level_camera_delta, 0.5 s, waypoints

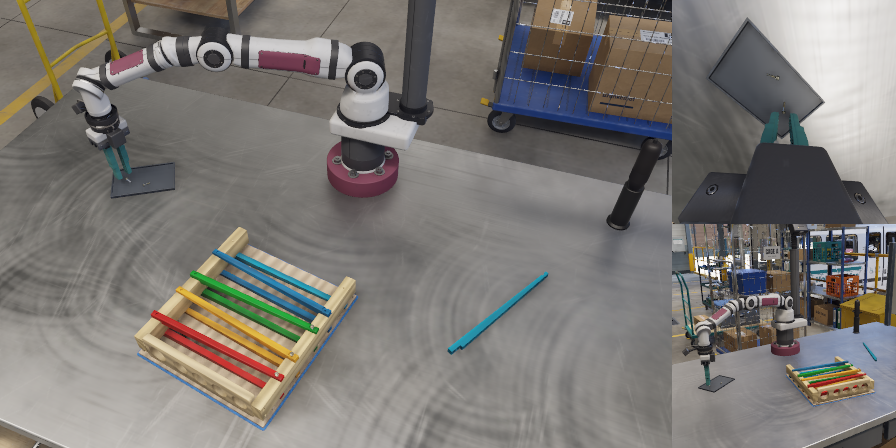R -527 951 1074, -1 100 0, -65 0 -76, 15. Camera 1741, -2 73 68, 100 2 0

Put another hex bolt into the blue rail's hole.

R500504500500500500503
